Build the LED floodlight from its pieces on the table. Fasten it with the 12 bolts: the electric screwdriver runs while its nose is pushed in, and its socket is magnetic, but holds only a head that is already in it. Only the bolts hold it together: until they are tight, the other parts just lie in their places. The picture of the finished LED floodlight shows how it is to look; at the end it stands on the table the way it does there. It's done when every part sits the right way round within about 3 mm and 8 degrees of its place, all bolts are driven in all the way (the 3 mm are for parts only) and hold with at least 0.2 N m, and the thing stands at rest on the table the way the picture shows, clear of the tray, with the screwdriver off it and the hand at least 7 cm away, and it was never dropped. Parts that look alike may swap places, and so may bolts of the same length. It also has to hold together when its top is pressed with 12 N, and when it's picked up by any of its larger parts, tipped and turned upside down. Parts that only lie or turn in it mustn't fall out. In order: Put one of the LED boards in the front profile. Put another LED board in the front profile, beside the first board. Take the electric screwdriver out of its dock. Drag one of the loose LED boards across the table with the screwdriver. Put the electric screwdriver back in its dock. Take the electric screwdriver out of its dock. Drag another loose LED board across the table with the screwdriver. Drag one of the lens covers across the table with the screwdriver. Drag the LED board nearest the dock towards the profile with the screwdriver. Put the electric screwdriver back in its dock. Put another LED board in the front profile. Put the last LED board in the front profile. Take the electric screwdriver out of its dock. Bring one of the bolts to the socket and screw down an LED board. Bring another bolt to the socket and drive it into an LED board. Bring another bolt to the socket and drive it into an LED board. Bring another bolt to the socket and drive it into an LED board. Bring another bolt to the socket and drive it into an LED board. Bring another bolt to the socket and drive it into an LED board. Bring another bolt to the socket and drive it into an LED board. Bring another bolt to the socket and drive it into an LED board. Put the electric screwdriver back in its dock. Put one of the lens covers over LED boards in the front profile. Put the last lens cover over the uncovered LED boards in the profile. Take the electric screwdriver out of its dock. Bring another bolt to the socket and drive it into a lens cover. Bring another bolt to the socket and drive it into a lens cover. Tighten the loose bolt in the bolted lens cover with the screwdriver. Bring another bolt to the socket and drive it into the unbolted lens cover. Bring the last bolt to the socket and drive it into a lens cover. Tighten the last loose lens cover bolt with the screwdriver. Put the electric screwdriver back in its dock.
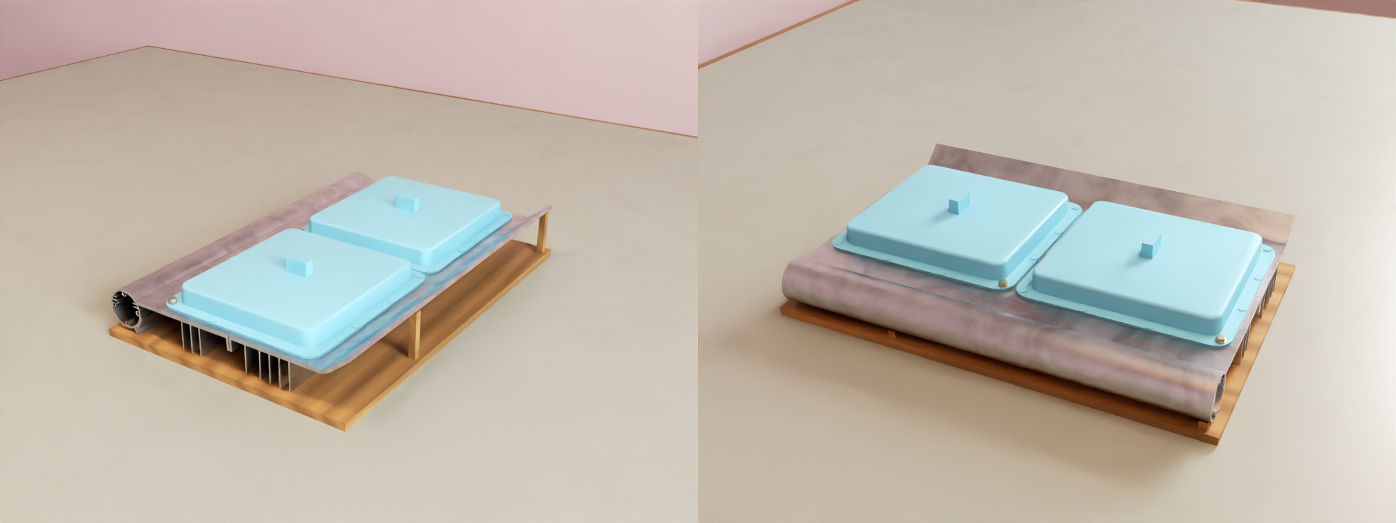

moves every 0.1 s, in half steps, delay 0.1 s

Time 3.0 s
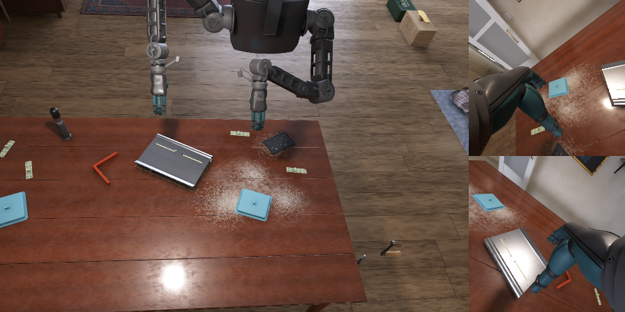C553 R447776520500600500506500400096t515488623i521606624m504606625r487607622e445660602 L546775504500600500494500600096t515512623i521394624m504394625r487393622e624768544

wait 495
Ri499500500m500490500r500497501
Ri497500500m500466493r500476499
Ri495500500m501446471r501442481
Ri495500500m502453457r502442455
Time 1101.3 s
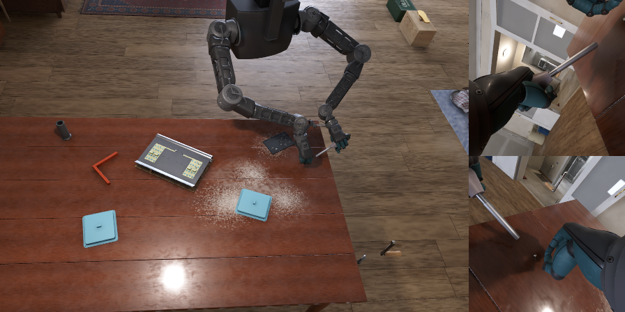C553 R619849505505600501539499408000t516541606i519550608m506545564r490543558e519777534 L671843518554572457501551586000t536437603i520465571m505466571r491470565e689775627

R486504508509546470500t501492501i499509501m500499508r500499506e474528507
R488516502506534478500r500499504
R493520499502518487500m500499504r500499503
R497516499500508496500t500499500m500500502
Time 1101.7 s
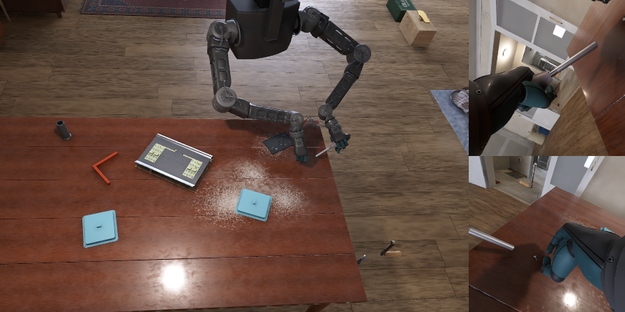C553 R617849507526596503508500400002t517534607i518559608m506544573r490541565e513783535 L670843518554572457501551586000t536437603i520465571m505466571r491470565e690775627

hold
hold
hold
hold
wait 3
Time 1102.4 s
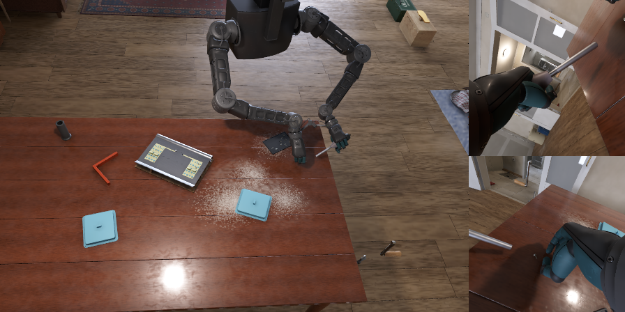C553 R617850507527596502506500400003t517534606i518560608m506544574r490540566e513783536 L671843518554572457501551586000t536437603i519465571m505466571r491470565e689775627

hold
hold
hold
Lr499487487
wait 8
Li501490486
hold
hold
hold
R511504499 Lr498488487
R525510500
R530516502
R522518502
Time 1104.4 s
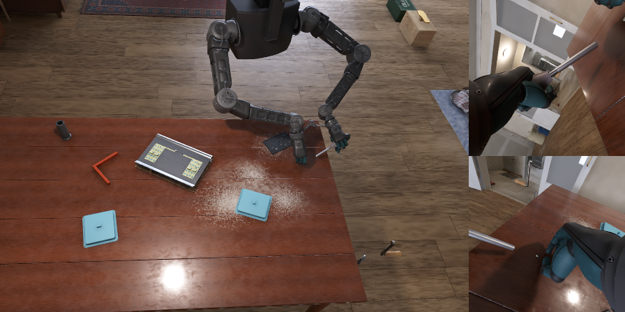C553 R620851507527596502506500400003t517534606i518560608m506544574r490540566e516784537 L670843518554572457501551586000t536437603i519465571m505466571r491470565e689775627

R509518500
R502518499
R500514500
R500506500
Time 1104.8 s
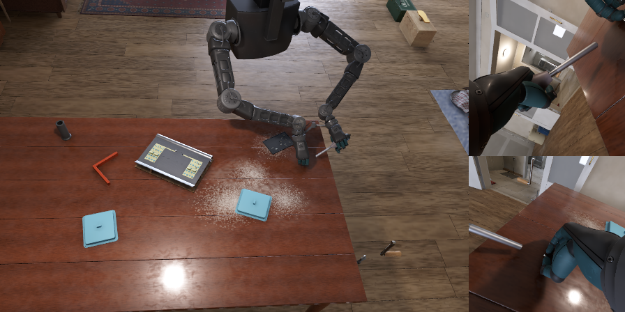C553 R623856507527596502506500400003t517534606i518560608m506544574r490540566e520786538 L670843518554572457501551586000t536437603i519465571m505466571r491470565e689775627

Lr499488487
hold
Ri499501500
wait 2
Rt500504500i500496500
hold
Ri500495500 Li502491486
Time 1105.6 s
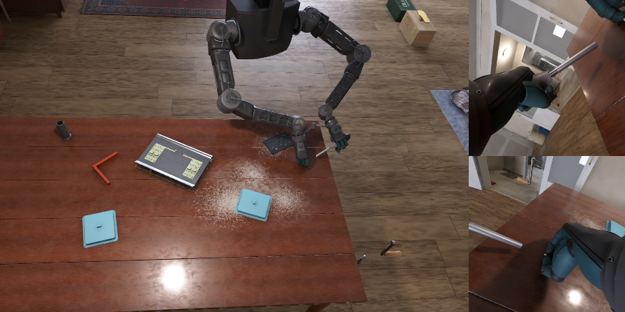C553 R623856507527596502506500400000t517536606i518558608m506544574r490540566e520786538 L671843518554572457501551586000t536437603i519465571m505466571r491470565e689775627

Rt500502500i500495500
Lr500488487
Rt500499500i501496500
Rt500500499i500498499m500500499r500500499
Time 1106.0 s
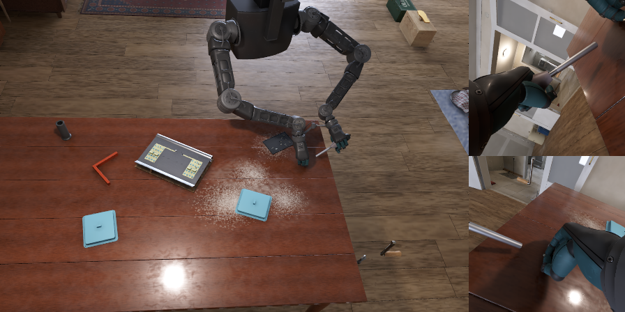C553 R623856507527596502506500400000t518538606i519553608m506544574r490540566e520786538 L671843518554572457501551586000t536437603i520465571m505466571r491469565e689775627

Rt500502499i500497499m500500497r500500497
R501500502i500498499
R501496502m500500497r500500497
R501490502m500500497r500500497 Lr499488486
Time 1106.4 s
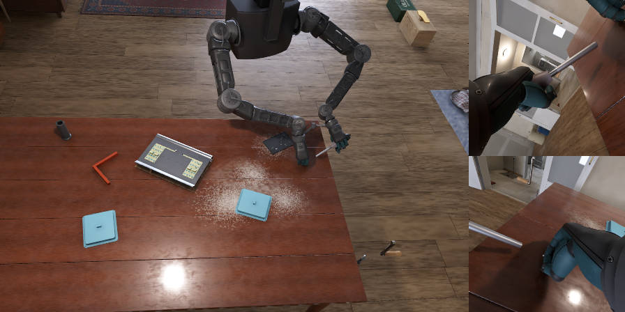C553 R623856507527596502506500400000t518538605i519552607m506544572r490540563e520786539 L671843518554572457501551586000t536437603i520465571m505466571r492469565e689775627

R502482499i500498499m500500497
R501478497m500500497r500501498e498486492
R501480497t500502499m500500497 Lr498488487
R501484497r500501499
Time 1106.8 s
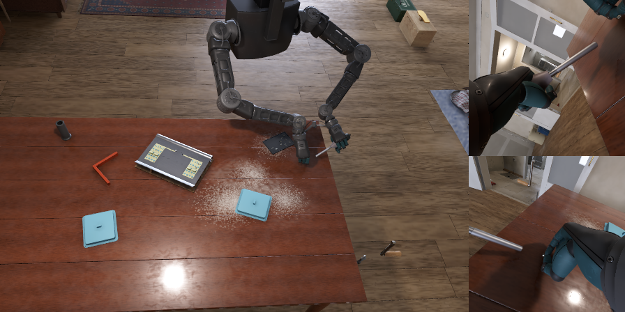C553 R623852507527596502506500400000t518538606i519552607m507544567r490541560e519784537 L671843518554572457501551586000t536437603i520465571m505466571r491470565e689775627

hold
hold
R500500500
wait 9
Lr499487487
hold
R502496499500496500500
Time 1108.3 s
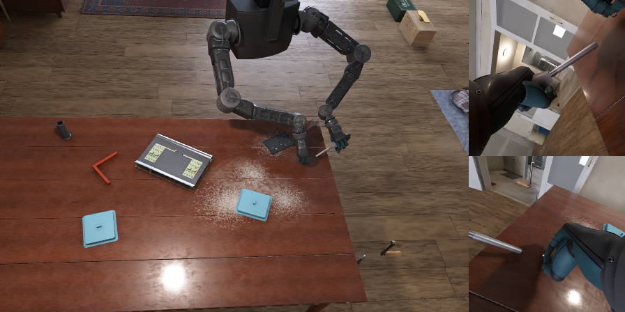C553 R623851507527596502506500400000t517538606i519552607m507544566r490542559e519784537 L670843518554572457501551586000t536437603i520465571m505466571r491470565e689775627

R502488499500490500500
R503486496501476502500
R504494491503456501500
R505506488502448499500e476480486
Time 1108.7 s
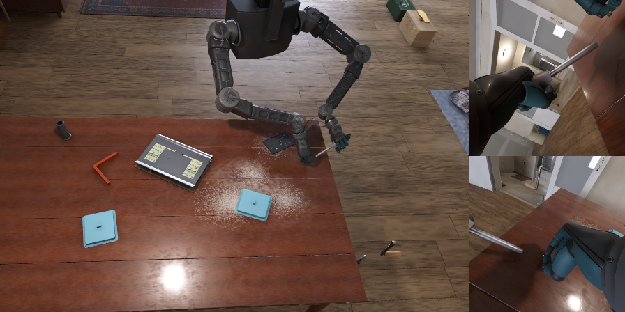C553 R623849507526596506520501402000t517538606i519552607m507544566r490542559e517782536 L671843518554572457501551586000t536437603i520465571m505466571r491470565e689775627

R501520490499458498500
R501528493499476498500
R502528499499490498500
R501520502
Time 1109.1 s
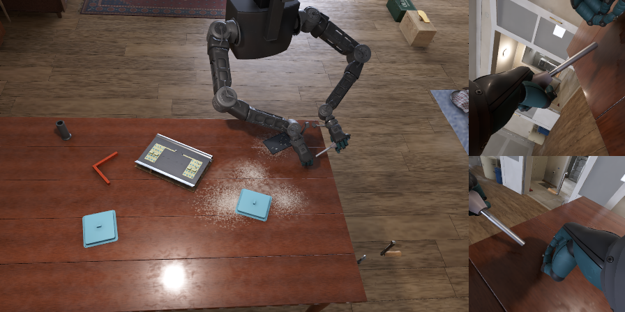C553 R624854505524596512544500410000t517539606i519552607m507544566r490542559e514781535 L671843518554572457501551586000t536437603i520465571m505466571r491470565e690775627

R500510500t500501500i500499500
Rt500498500i500502500
Rt500496501i499504500
Rt500495500i499508500m500500501r500500501
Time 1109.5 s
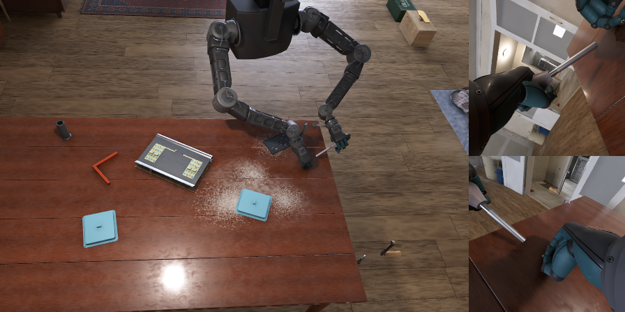C553 R624855505525596512544500410000t517537606i519554607m507544566r490542559e514782535 L671843518554572457501551586000t536437603i520465571m505466571r491470565e690775627

Rt500497500m500500502r500499503
Rt500499500m500501504r500499505
Rm500501504
Rm500501503r500500503 Li501490486
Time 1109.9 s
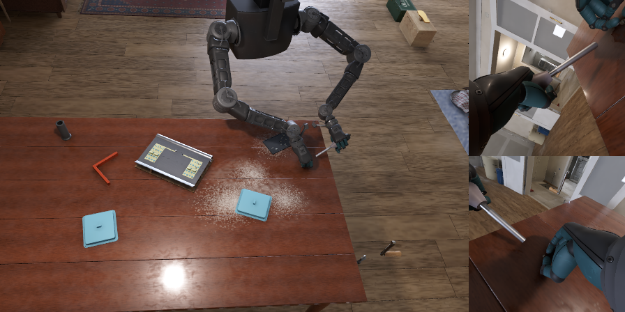C553 R624855505525596512544500410003t517534606i518560608m507544570r490541564e514782535 L671843518554572457501551586000t536437603i520465571m505466571r491470565e690775627

Rm500500502
R500500500499500503500m500500502 L496500497
R497498499497500506500 L484506491501498502500
R494498497493500513500m500500502r500500501 L475510487r499488486e486508474
R489498497489500522500 L475512487
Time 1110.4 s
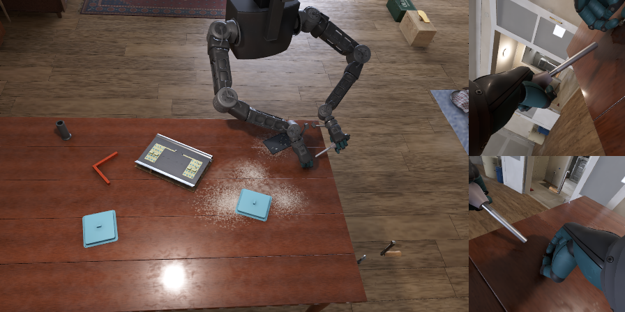C553 R623855505523597511544500410003t517534606i518560608m507544572r490541565e515781535 L669844518554573457500551586000t536437603i519465571m505466571r491469565e689776625

R489498497487500527500m500499501 L481512490
R495498498487500527500 L485512492
R495498498489500522500t500504500i500495500e530484500 L488512495
L491510496
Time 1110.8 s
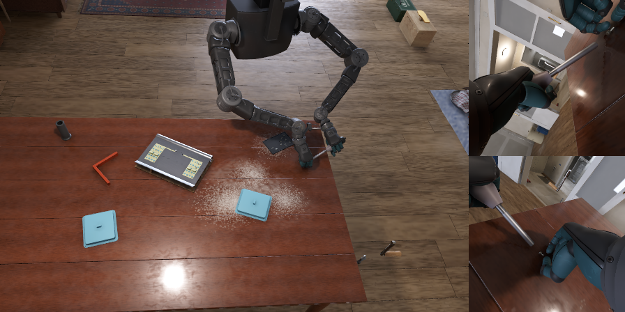C553 R621855504505600503544500410003t517534606i518560608m507544574r490541566e520779535 L665847515554573458500551586000t536437603i519465571m505466571r491470565e686778621

R497500499497500504500i500495500 L495506498
R500504500t500502500i501495500
R501506502 L500500500
Rt500499501i500497500
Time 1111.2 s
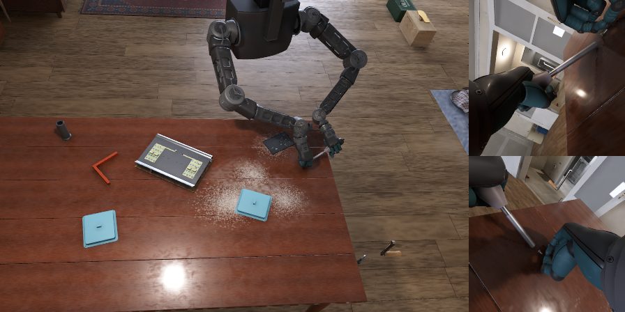C553 R620855504500600500544500410000t517538606i519553608m507543574r490541566e522778535 L663849515554573458499551586000t536437603i519465571m505466571r491470565e685779620

R500504500t500501499i500498499r500500499
Rt500502498i500497498m500500497r500500497 Lm501487488
hold
Rm500500497r500500497
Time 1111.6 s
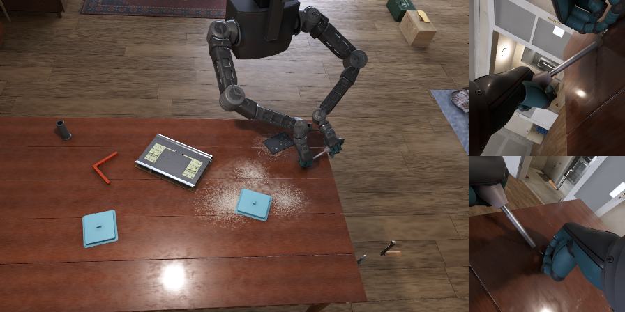C553 R620856504500600500544500410000t517539605i519551607m507543572r490541564e522778535 L663849515554573458500551586000t536437603i519465571m506466571r491470565e685779620

Ri500498499m500500497r500500497
Rm500500497r500500497 Lm500487488
Rm500500497r500501497 Li502491486
hold
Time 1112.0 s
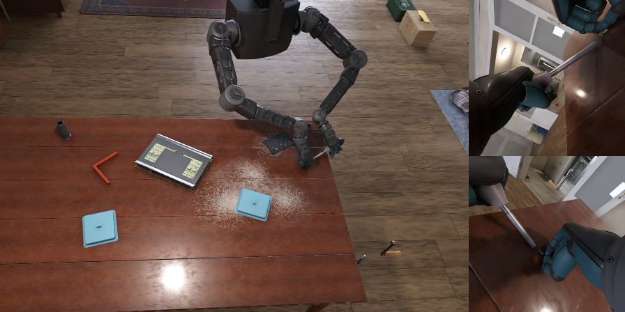C553 R620856504500600500544500410000t517539605i519551606m507544569r490541561e522778535 L663849515554573458500551586000t536437603i519465571m506466571r491470565e685779620

Lm499487488
Rm499501499
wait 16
Lr499487487
hold
hold
hold
hold
hold
hold
hold
hold
hold
Li501491486m500487487
R500500500t501507497i501493497m500499501 L496500502
R499498498t502514492i503487492 L491498505505498502500
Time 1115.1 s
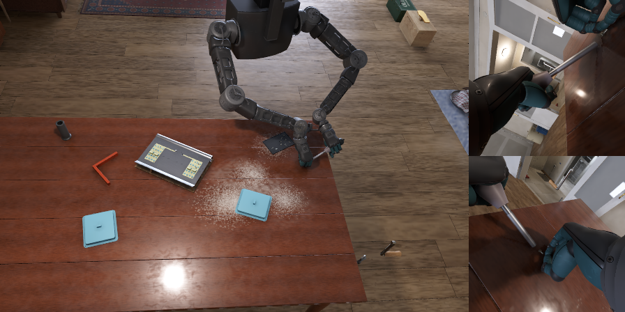C553 R620856504500600500544500410000t517539605i520550606m506544567r490542559e522778535 L663849515554573458499551586000t536437603i519465571m505467571r491470565e685779620

Rt503520487i503483487m500500499r500500499 L488500504505496502500
R502498499t504521486i503483486m500501497r500501498 L490500499m500487488r498488487
R505498502r500501498 L494500497
R506500503m500501498r500501498 L496500497
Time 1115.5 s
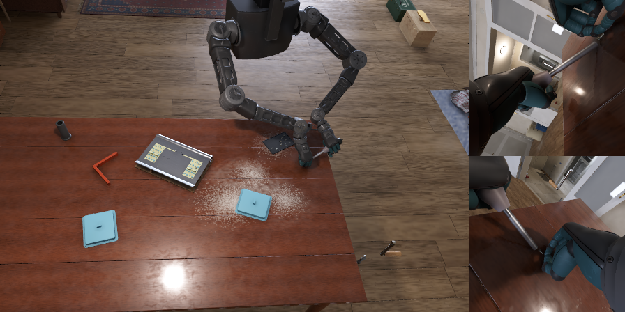C553 R620856504500600500544500410000t517540605i520549607m506545565r490542558e522778535 L661849515554574460497549587000t536437603i519465571m506467571r491470565e684780620

R505502502t504521486 L496500497
R502504499m500500499 L495502498
Ri504483486
Rt504520487i504484487 L500500500502500499500
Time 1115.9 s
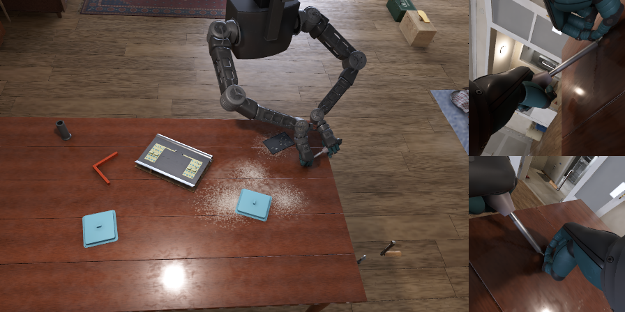C553 R621856504500600500545500410000t516541606i520549607m506545563r490543556e523778535 L660849515554574460497549587000t536437603i519465571m506467571r491470565e684780619

Rt504519487 L500500500
hold
Lr499488487
Rt504520486i504483486
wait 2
Rt504519487i504484487
L498500501
L496502502
Rt504520486i504483486
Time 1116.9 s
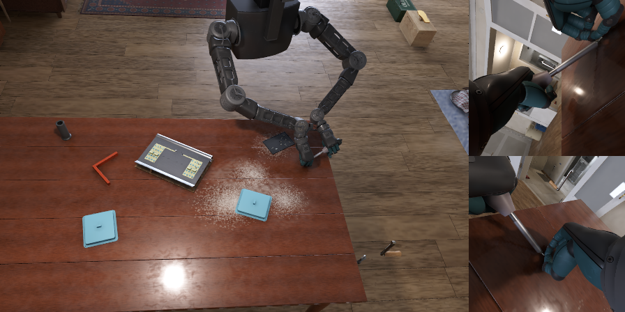C553 R621856504500600500545500410000t516541606i520549607m506545563r490543556e523778535 L660849515554575460497549587000t536437603i519465571m506466571r491470565e684780619

L496502500
Rt504520487 L496500500
L496500500
Rt504519487i504484487 L495500498
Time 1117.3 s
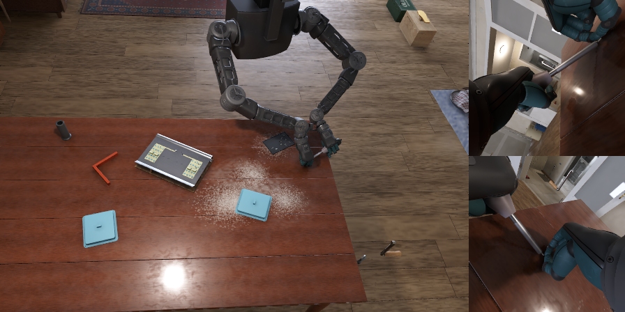C553 R621856504500600500545500410000t516541606i520549607m506545563r490543556e523778535 L660849515553575460497549587000t536437603i519465571m506466571r491470565e683780619

Lr499488486
L495500498
L496496500i502491486
hold
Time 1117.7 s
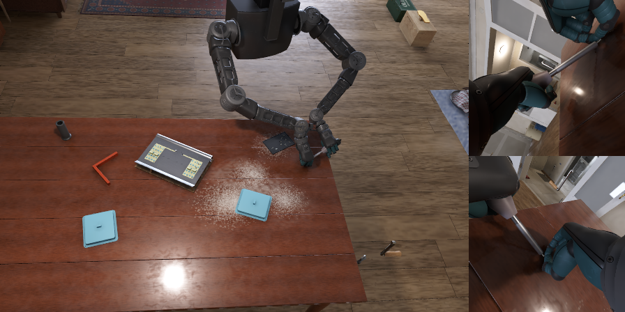C553 R621856504500600500545500410000t516541606i520549607m506545563r490543556e523778535 L659849514553575460497549587000t536437603i519465571m506467571r491470565e683780618

L497496499
L499498498
L500502500
L504504503
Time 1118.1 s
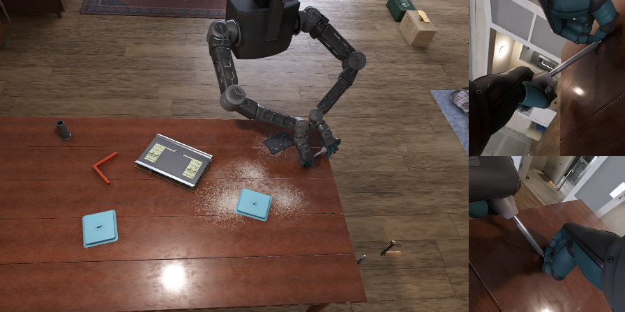C553 R621856504500600500545500410000t516541606i520549607m506545563r490543556e523778535 L659849514554575460497549587000t536437603i520465571m506467571r491470565e683780618

L505504504
hold
L499500503r499487487
L498500501
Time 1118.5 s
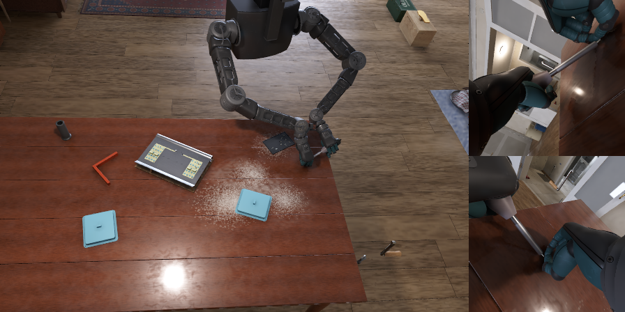C553 R621856504500600500545500410000t516541606i520549607m506545563r490543556e523778535 L659849515553575460497549587000t536437603i520465571m506467571r491470565e683781619

L497500499
hold
L496496500
L495494498
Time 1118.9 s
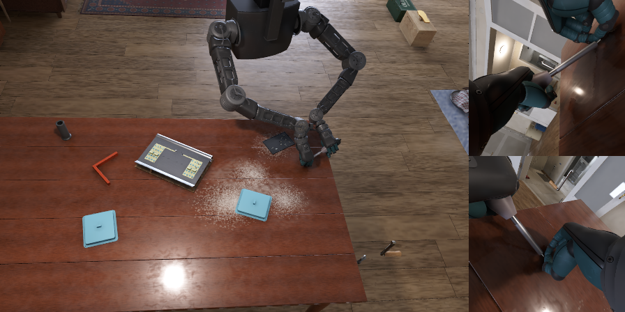C553 R621856504500600500545500410000t516541606i520549607m506545563r490543556e523778535 L659849515553575460497549587000t536437603i520465571m506466571r491470565e683781619

L496494497
L501498497e501492493
L504500498
L506502499
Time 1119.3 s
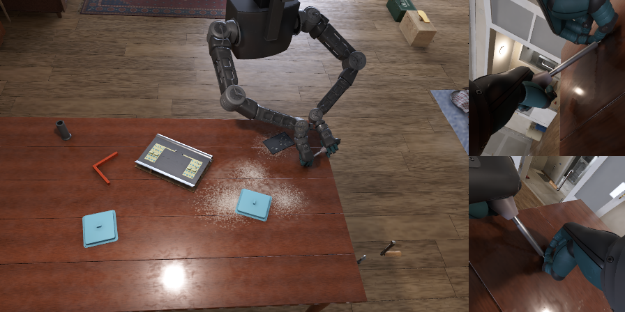C553 R621856504500600500545500410000t516541606i520549607m506545563r490543556e523778535 L659849514554574460498548587000t536437603i520465571m506466571r491470565e683780618

L508504502
Rt505521485i505481484 L505502502
Rt504519487i504484487 L499502498
Li501491486
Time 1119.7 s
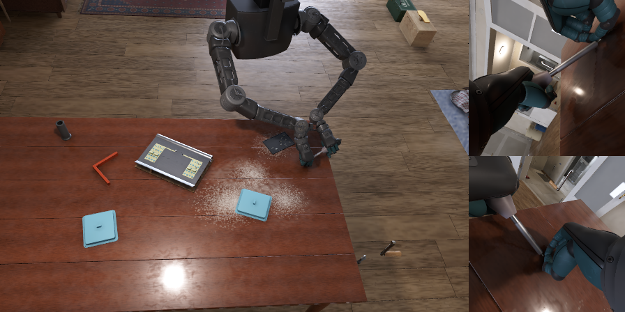C553 R621856504500600500545500410000t516541606i520549607m506545563r490543556e523778535 L660849514554574460497549587000t536437603i520465571m506466571r491470565e683780618

L495502498
L495498498
L495496498
L495494498
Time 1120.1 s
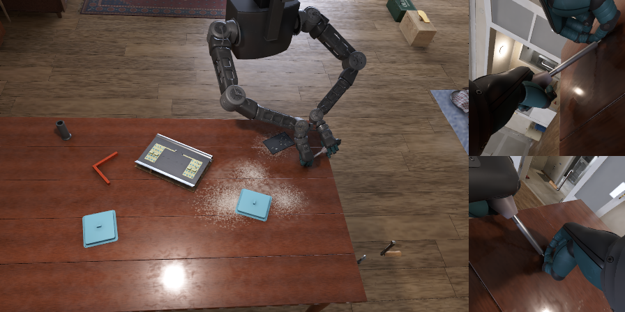C553 R621856504500600500544500410000t516541606i520549607m506545563r490543556e523778535 L659849514553575460497549587000t536437603i519465571m506466571r491470565e683780618

hold
L500494500
L504494503
L510492506m499487488
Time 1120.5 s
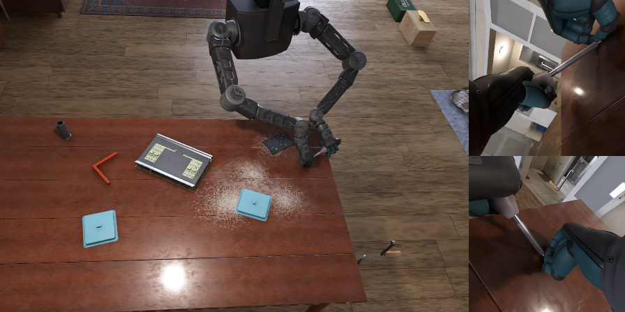C553 R621856504500600500545500410000t516541606i520550607m506545563r490543556e523778535 L659848514554574460498548588000t536437603i519465571m506466571r491470565e683780618

L515488508
L521486509
L522484511
L514488509m500487488
